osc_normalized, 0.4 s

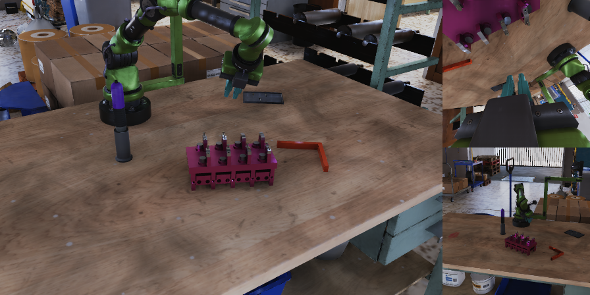R 422 135 210, -56 12 -82, -52 -82 23, 12. Camera 1270 -463 631, -72 49 -49, 55 84 2

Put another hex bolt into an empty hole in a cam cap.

[-0.362, 0.228, 0.138, -0.426, -0.101, 0.508, 0.75]
